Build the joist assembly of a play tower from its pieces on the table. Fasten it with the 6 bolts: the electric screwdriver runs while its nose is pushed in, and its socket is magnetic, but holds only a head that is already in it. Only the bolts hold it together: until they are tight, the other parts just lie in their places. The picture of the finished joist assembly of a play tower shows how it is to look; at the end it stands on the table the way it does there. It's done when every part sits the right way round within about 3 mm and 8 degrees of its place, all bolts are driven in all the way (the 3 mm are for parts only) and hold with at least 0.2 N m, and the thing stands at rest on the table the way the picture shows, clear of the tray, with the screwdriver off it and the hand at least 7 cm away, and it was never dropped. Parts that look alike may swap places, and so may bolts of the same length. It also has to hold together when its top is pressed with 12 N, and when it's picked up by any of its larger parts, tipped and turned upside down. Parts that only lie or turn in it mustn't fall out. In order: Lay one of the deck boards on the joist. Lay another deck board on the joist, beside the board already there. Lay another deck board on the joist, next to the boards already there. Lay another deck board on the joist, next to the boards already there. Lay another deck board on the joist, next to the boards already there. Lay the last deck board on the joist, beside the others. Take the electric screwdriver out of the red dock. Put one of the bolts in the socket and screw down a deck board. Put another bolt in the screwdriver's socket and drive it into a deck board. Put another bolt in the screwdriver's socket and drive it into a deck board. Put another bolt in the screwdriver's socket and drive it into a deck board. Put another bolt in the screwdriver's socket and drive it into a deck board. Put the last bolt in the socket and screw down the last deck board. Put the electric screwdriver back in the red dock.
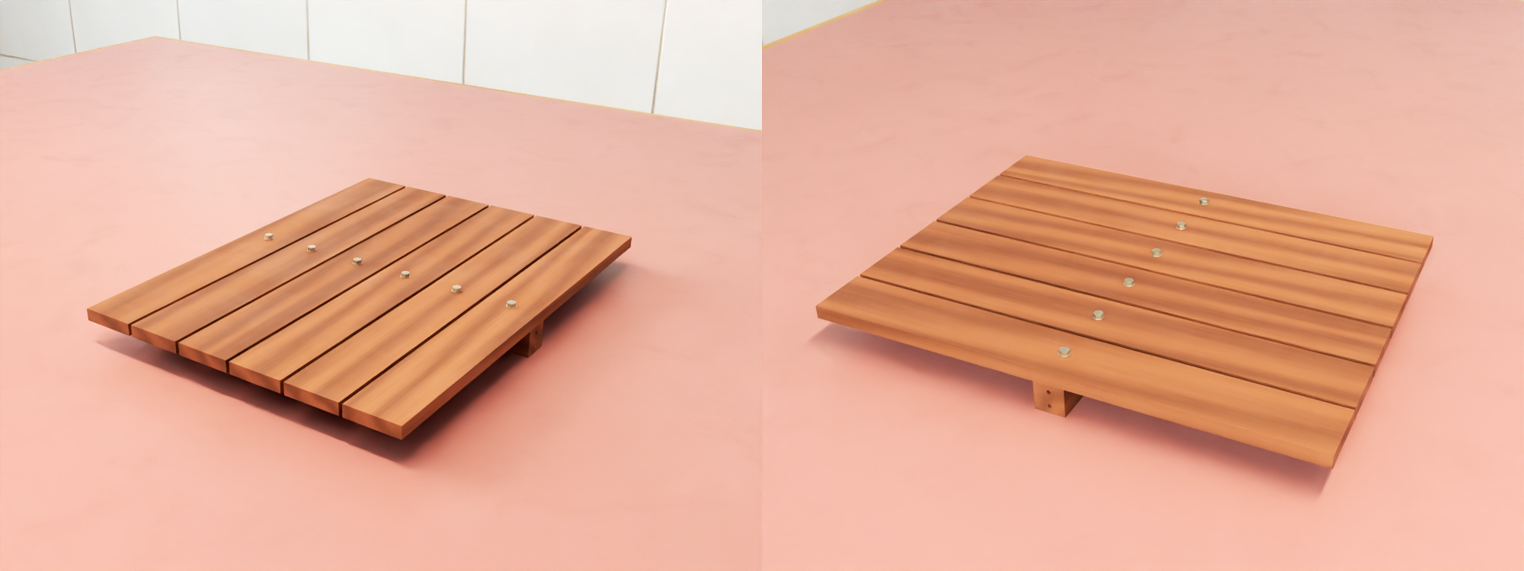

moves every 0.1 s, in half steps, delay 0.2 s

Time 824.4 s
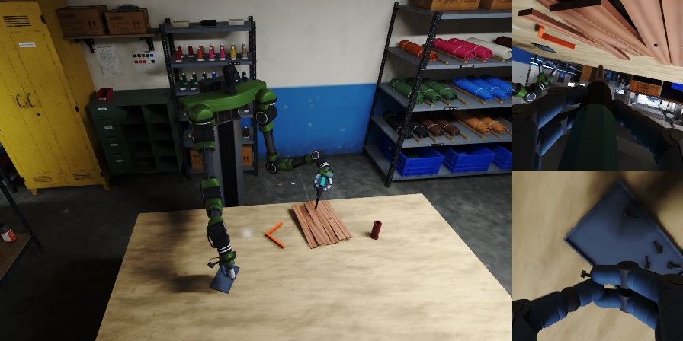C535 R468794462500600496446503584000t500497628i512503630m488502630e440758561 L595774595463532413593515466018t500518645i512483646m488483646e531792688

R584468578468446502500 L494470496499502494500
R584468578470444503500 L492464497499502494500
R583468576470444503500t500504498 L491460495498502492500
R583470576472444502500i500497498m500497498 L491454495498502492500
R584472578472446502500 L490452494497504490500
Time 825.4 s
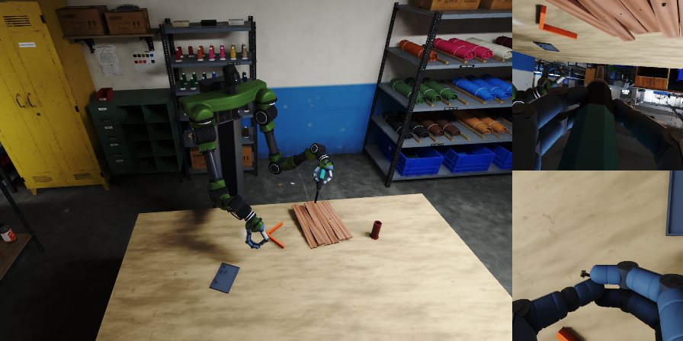C535 R503781492515589458404523514000t500497628i512503630m488503630e446778585 L592758593463535414593504462018t500518645i512483646m488483646e537790684

R580466575473446500500 L486452489498504492500
R580468575472446498500t500503498 L486452489498504492500
R583468576472446498500m500497498 L486452489500504491500
R580468575472448498500 L485454487501502493500
R581468572473448495500 L484454485501502493500
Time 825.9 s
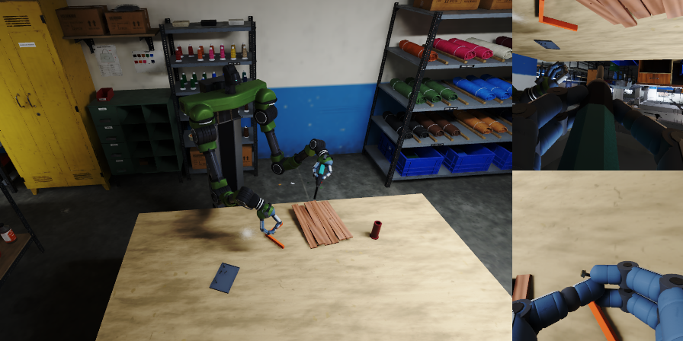C535 R522773508534580450407521470000t500497628i512503630m488503630e449781592 L590748590464537414592498460018t500518645i512483646m488483646e541789680

R581466572472448493500 L482456486
R584464573474448492500 L481454487502502495500
R584464573473448491500 L481458487503502496500
R581466572475448490500 L482460486503502496500
R584470573475448490500 L484470485504502498500
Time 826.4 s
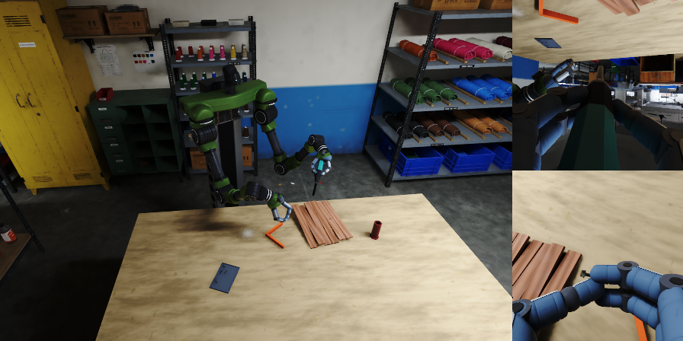C535 R541766524556568452427513433000t500497628i512503630m488503630e453781595 L587739587464539415591495459018t500518645i512483646m488483646e546786674

R587470576476446487500 L482476486504502500500
R586470574478448486500 L483482488504502500500
R577472568480452485500 L484488490505502502500
R560476556483462488500 L487492491
R543480539489474492500 L488492494504500503500
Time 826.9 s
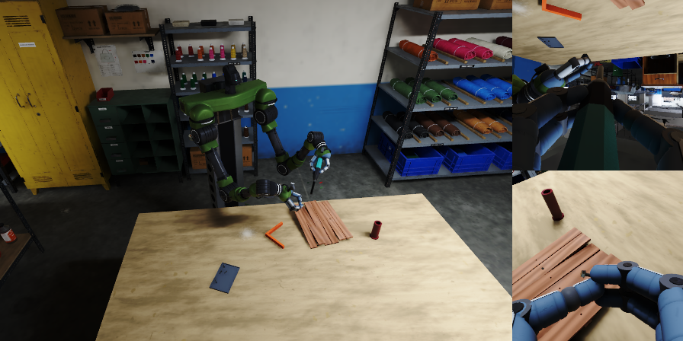C535 R562759541579553469462503408000t500497628i512503630m488503630e461777595 L583734583463542417590496457018t500518645i512483646m488483646e550783668

R524486522496486495500 L492494497503500501500
hold
R500496504499496498500
hold
hold
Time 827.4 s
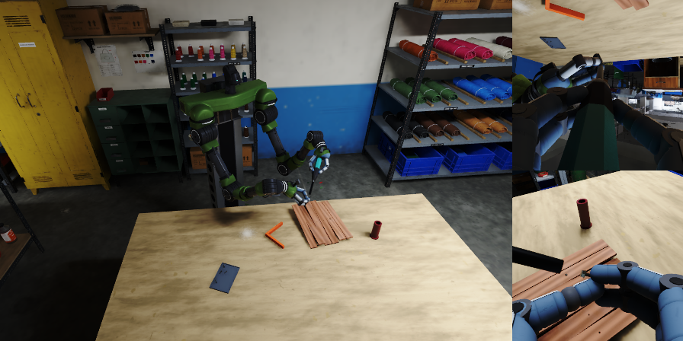C535 R568756547584549476473500404000t500497628i512503630m488503630e464776594 L582734582462544418590497457018t500518645i512483646m488483646e551782666

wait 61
L496496502502498504500
L496496502503494512500
L496498502509486523500
L496498502512480534500
L497498504515478540500
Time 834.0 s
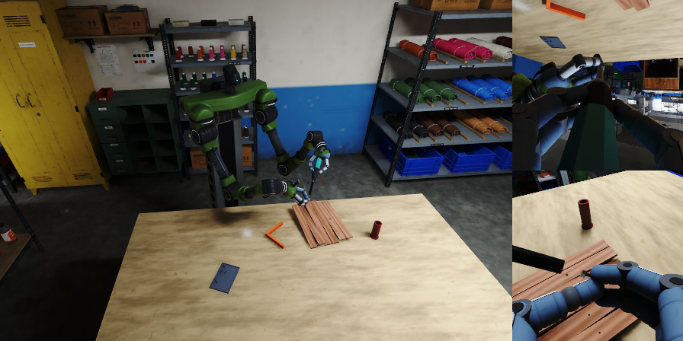C535 R568756547585548477474499403000t500497628i512503630m488503630e464776594 L582734582462544418591500458018t500518645i512483646m488483646e551782666

L497498504515476541500
L497498504513480536500
L496498502511484528500
L496498502507490519500
hold
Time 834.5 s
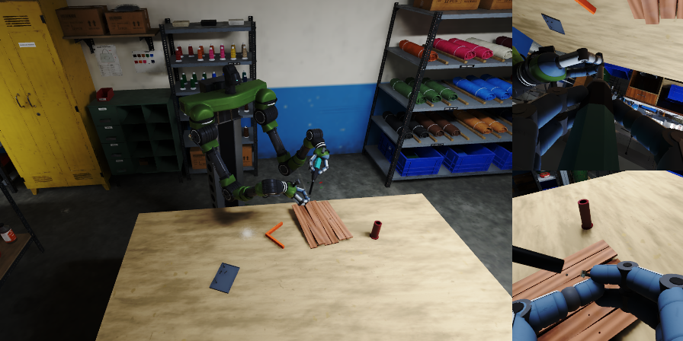C535 R568756547585548477474499403000t500497628i512503630m488503630e464776594 L582734583464542417592529474018t500518645i512483646m488483646e552780663

hold
hold
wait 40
R495494504501502502500
R497490508
R497486512499500503500
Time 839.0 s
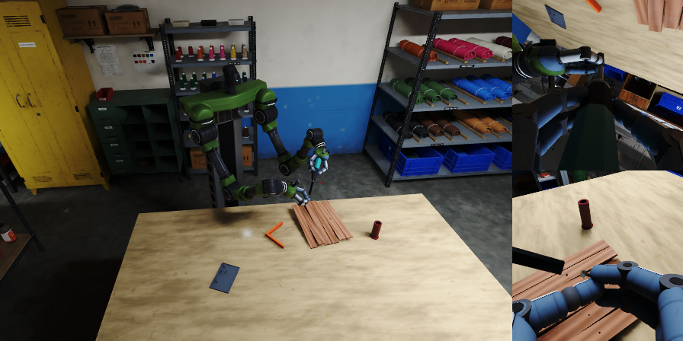C535 R568756547585548477474499403000t500497628i512503630m488503630e464776594 L582734583464541416591537479018t500518645i512483646m488483646e553779662

R500486513499500503500
R501488511
R501490511501500502500
R500492509
R500496509
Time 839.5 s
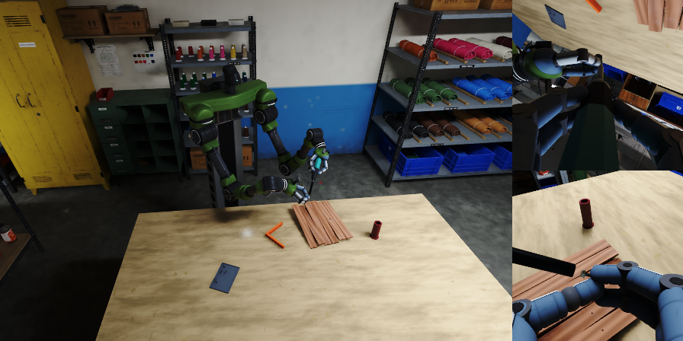C535 R568754549583550476473499404000t500497628i512503630m488503630e465775594 L582734583464541416591537479018t500518645i512483646m488483646e553779662

R503500507
R503504505
R494500505
R487496506
R489488501t500512491i500490493m500489493
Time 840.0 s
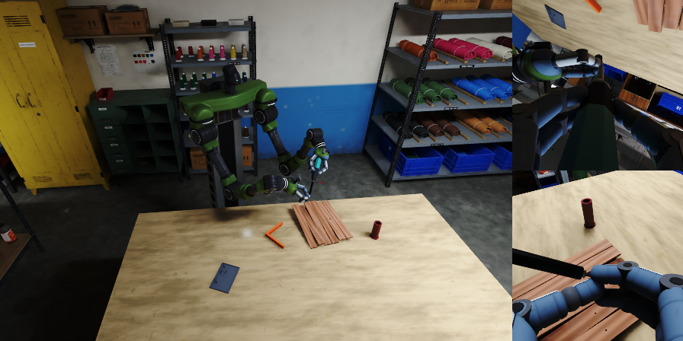C535 R569754550583550476473499404000t500497628i512503630m488503630e466775595 L582734583464541416591537479018t500519645i512483646m488484646e553779662

R497486495t500502499i500498499m500497499
R508492494m500498499 Li500522490
R510502497t500501500i500499500m500500499 Lm500520491
R504508503t500501500m500499499
R495506507t500502499i500499499m500498499
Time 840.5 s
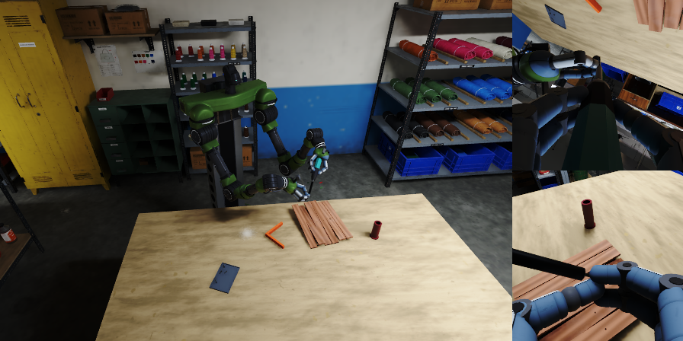C535 R568753550583550477473499404000t500497628i512502630m488503630e466775594 L582734583464541416591537479018t500519645i512483646m488484645e553779662

R487500506 L496496502
R487492502499500498500
R496490497497504493500m500497498
R505494496496508487500i500498498
R509502500493510481500
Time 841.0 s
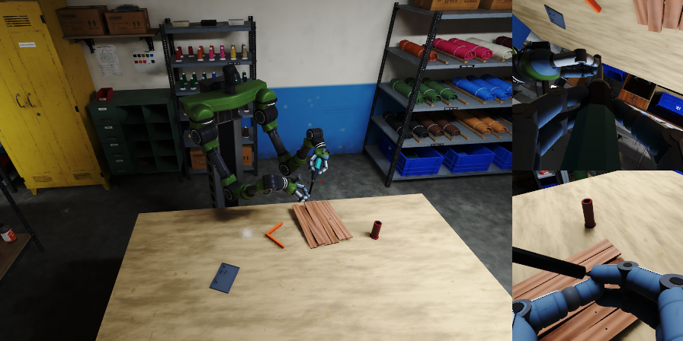C535 R568753550583550476473499404000t500497628i512503630m488504630e466775595 L581734583464541416591537479018t500519645i512483646m488484646e553779662

R506506504494510483500t500503498i500497498
R496504506m500496498
R491500504499502498500t500504498
R489494501503494510500
R494490496508488521500t500503498m500497498
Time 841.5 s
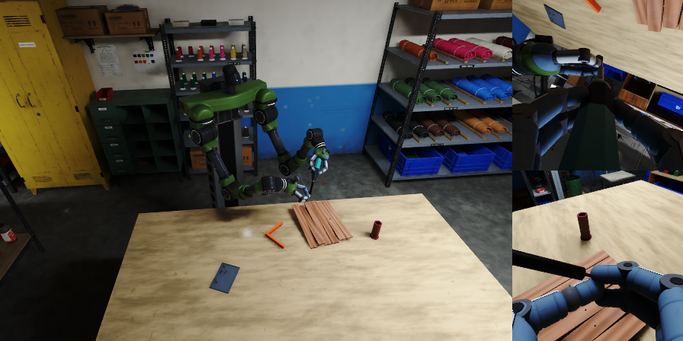C535 R569754550586541470468498405000t500497628i512503630m488503630e462779599 L582734583465541416591537480018t500519645i512483646m488484646e553779662

R500490496511484528500t500502499i500498499m500498499
R504494498512484530500
R502500504508486527500
R498502505506490517500
R493500508t500501499
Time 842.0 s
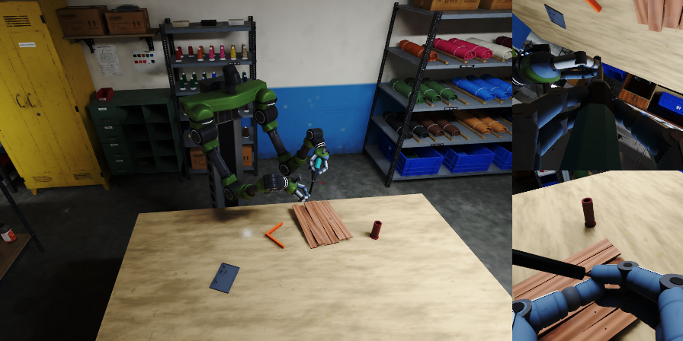C535 R569753550582553479475500403000t500497628i512503630m488503630e468773593 L582734582464541416591537479018t500519645i512483646m488484645e553779662

R492496506499500498500
R495494503495506489500
R498494501494510483500t500503498i500497498m500497498
R501498502494510483500
R502500504496506487500
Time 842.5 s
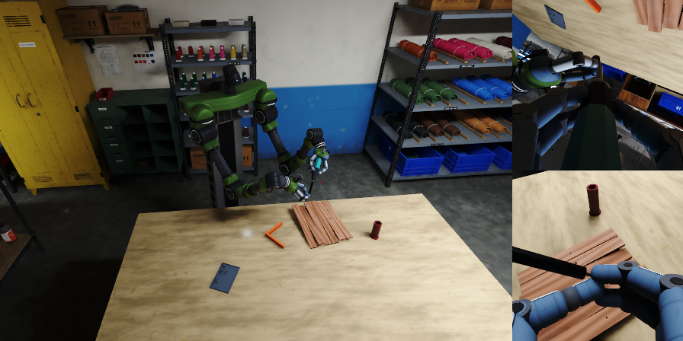C535 R568753551579558482478500402000t500497628i512503630m488503630e469771591 L582734583464541416591537479018t500519645i512483646m488484645e553779662

hold
R499500503498502496500
hold
hold
hold
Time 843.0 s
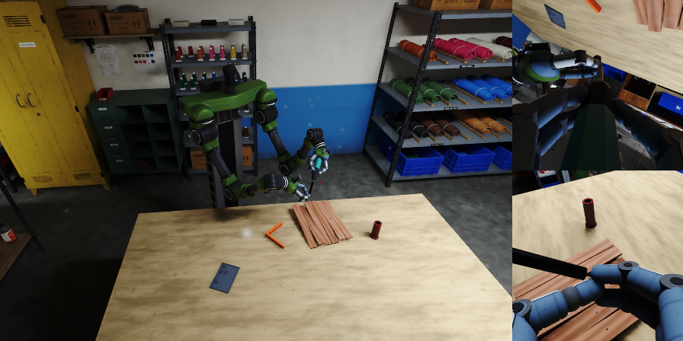C535 R569753551583551477474499404000t500497628i512503630m488503630e466775595 L582734583464541416591537479018t500519645i512483646m488484645e553779662

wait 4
Lm500519491
R498498501500498500500t500502499i500498499m500498499
R497498499t500501500
R496498497i500499499m500499499
R496500495t500499500
R495502494m500499500
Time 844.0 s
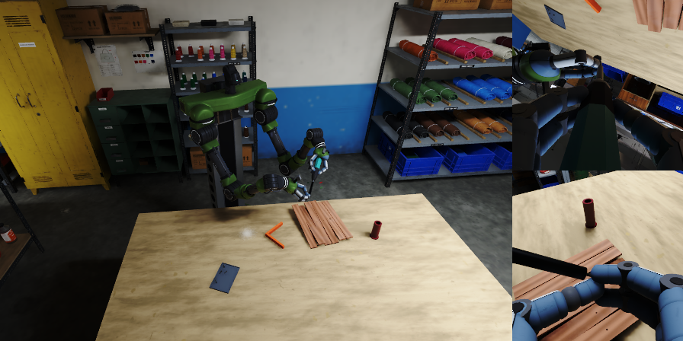C535 R569753550583551477474499403000t500497628i512503630m488503630e466775595 L582734583464541416591537479018t500519645i512483646m488484645e553779662

R494502492 Lt500477490
R493504490t500501500m500498499
R493506490
R493508486m500499499
R493512486
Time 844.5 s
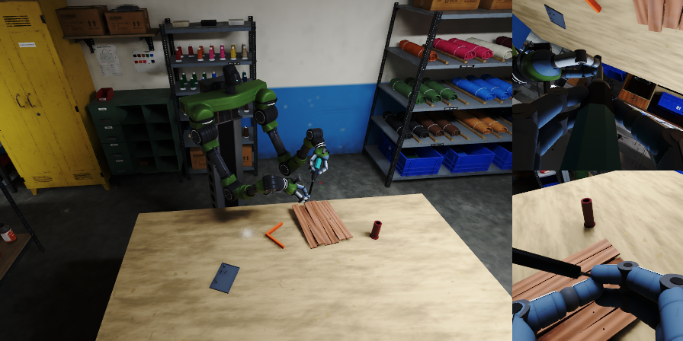C535 R568754549583551477474499403000t500496628i512503630m488503630e466775594 L582734583464541416591537479018t500519645i512483646m488484645e553779662

R495514485t500500501i500500501
R496514487t500500501
hold
Rt500499500i500501500m500500499
Rm500500499
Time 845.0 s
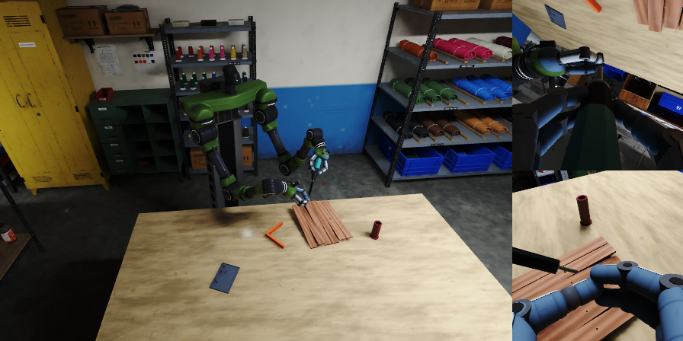C535 R567757546583551477474499403000t500496629i512503630m488504631e465775593 L582734583464541416591537479018t500519645i512483646m488484645e553779662

R498498501m500500499
Rt500501500i500499500m500499500
Rt500501499m500498499
hold
Rt500501500i500500499m500499500
hold
hold
Rt500499500m500499499
Ri500500501m500499499 Lm500519492
Rt500499500
Rt500501500i500499500m500499499
hold
hold
Ri500501500
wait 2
Ri500499500
Ri500499500
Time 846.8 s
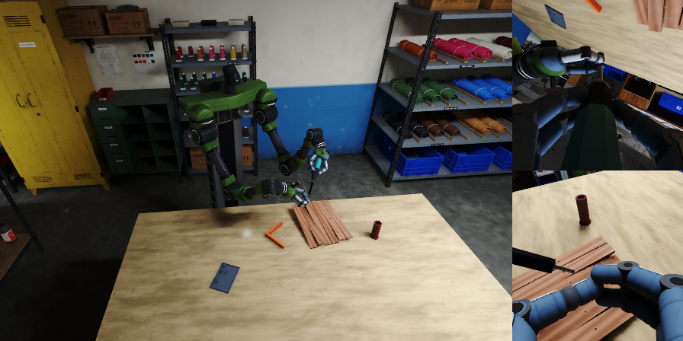C535 R567757545583551477474499403000t500496629i512503630m488504631e465775593 L582734583464541416591537479018t500519645i512483646m488484646e553779662

hold
hold
Rt500499500
hold
hold
Rt500501500
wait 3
Rm500499500
hold
hold
Rt500499500
Ri500501500
hold
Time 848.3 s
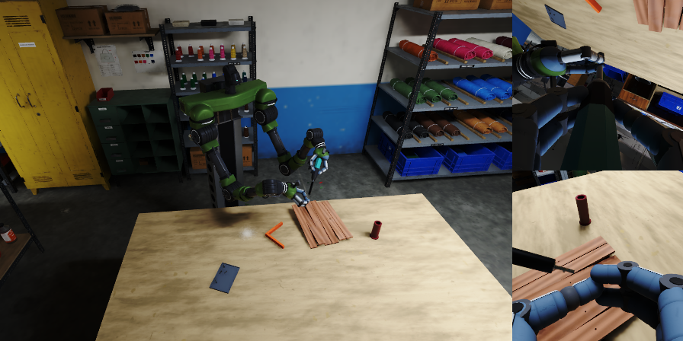C535 R567757545583551477474499403000t500496629i512503630m488504631e465775593 L582734583464541416591537479018t500519645i512483646m488484646e553779662

Rt500501500i500500499m500499499
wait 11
Lt500476490
hold
hold
hold
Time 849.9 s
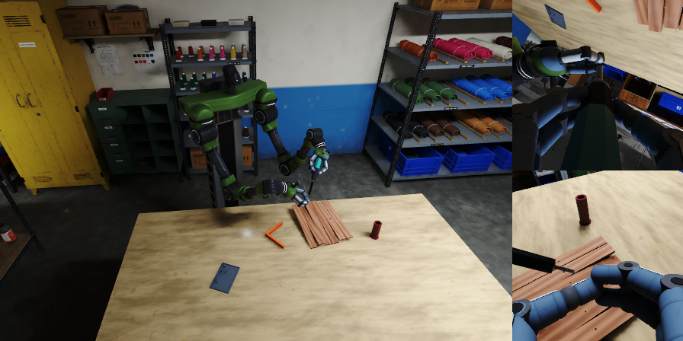C535 R567757545583551477474499403000t500496629i512503630m488504631e465775593 L582734583464541416591537479018t500519645i512483646m488484646e553779662

hold
hold
hold
hold
hold
Li500521491
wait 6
